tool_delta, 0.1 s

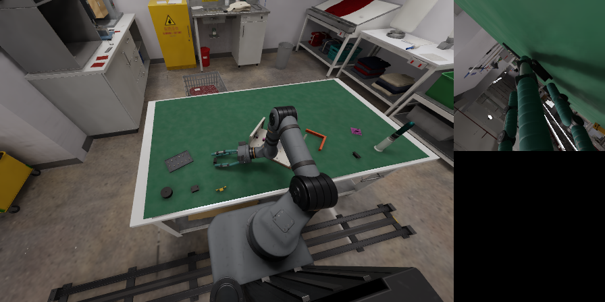R -61 729 492, -95 31 5, 31 95 -2, 66. Base. Camera 764, 0 80 60, 100 0 0

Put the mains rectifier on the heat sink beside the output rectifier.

R500489496499499500499
